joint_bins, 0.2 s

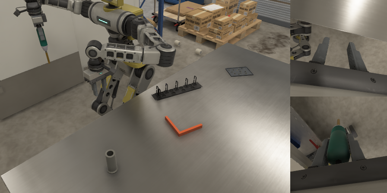R joints 110 49 -85 109 -70 104 84, 388 -192 1052, 0 0 -100, -34 -94 0, 36. L joints 89 68 -81 114 -87 97 136, 392 299 939, 0 0 -100, 100 -1 0, 39. Torso joints 356. Base. Camera 874 1046 1590, -57 -54 -62, -69 72 0

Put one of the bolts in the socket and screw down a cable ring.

128 129 128 128 128 128 129 60 128 127 128 127 128 128 126 89 128 82 128 127
